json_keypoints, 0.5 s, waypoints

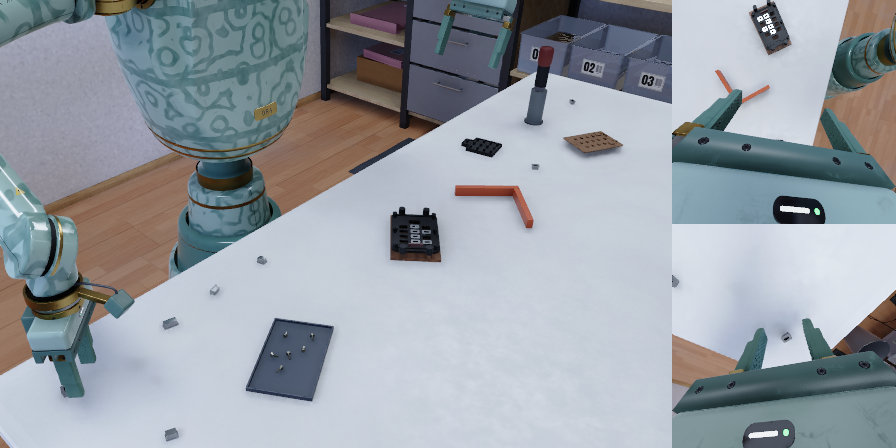R 359 -551 804, 0 0 -100, 71 -71 0, 50. L 412 295 1040, 0 -42 -91, -100 0 0, 110. Base. Camera 1016 -773 1446, -55 62 -55, 75 66 0
{"right": {"points": [358.4, -550.9, 924.1, 334.0, -525.8, 804.1, 383.9, -575.5, 804.2]}, "left": {"points": [411.7, 345.8, 1148.9, 346.9, 295.1, 1040.0, 476.9, 294.9, 1040.3]}, "base": [0.0, 0.0, 0.000]}

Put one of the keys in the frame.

{"right": {"points": [338.7, -568.0, 905.3, 317.7, -558.6, 785.3, 360.3, -576.9, 785.4]}}
